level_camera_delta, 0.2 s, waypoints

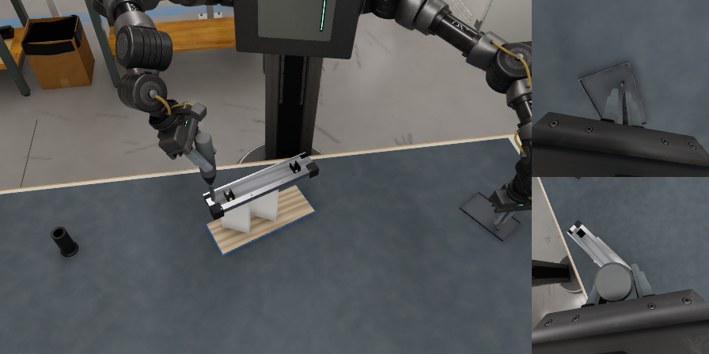R -122 732 629, 52 85 -6, -10 -1 -99, 37. L 676 1064 689, 0 100 0, -99 0 -11, 9. Base. Camera 1099, 0 78 62, 100 -1 0

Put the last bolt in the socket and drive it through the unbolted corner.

R500504500500500500490 L500504498500498500501 B500500500
